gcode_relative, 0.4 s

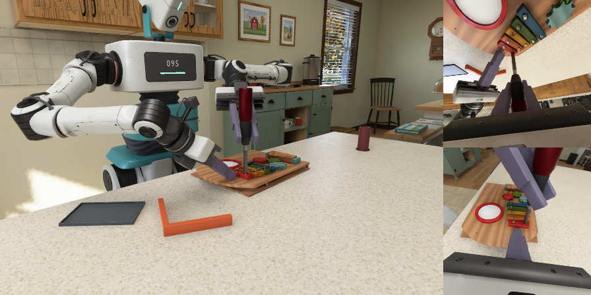R 526 -85 40, 2 77 -64, 100 -2 1, 0. L 559 -57 140, 66 -48 -58, 59 81 0, 29. Base. Camera 1026 -543 283, -73 63 -25, 66 75 -2

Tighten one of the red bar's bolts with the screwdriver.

T1 G91 G1 X0.0 Y0.0 Z0.0 A0.0 B0.0 C0.0 S4.2
T2 G91 G1 X-0.1 Y0.9 Z-3.5 A0.0 B0.0 C0.0 S0.0
